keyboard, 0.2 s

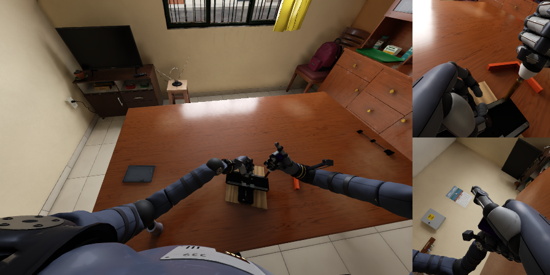R 241 471 261, -86 -27 -42, -40 -13 91, 0, tips 68 95 78, 21 33 75, 6 28 64, -11 26 57, -27 35 69. L 227 623 301, 72 61 -33, -41 0 -91, 3, tips 18 -34 106, 18 -60 108, 7 -44 74, -10 -40 66, -22 -39 59. Base. Head 9 50. Camera 693, 0 77 64, 100 0 0

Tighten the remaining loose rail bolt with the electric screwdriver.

R> a1 f2 L> x1
